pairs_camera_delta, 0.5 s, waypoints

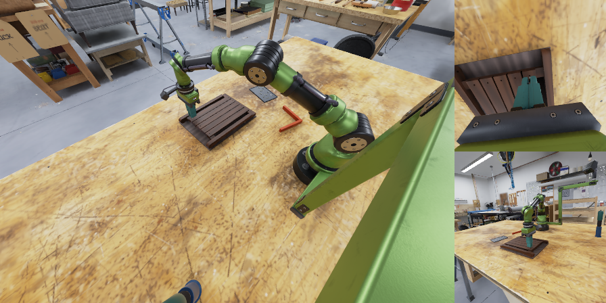R -162 -176 704, 0 56 83, -69 -60 41, 5. Camera 536, 0 -57 -82

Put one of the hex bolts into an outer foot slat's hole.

position x=-2 y=+3 z=+0 grip=-4
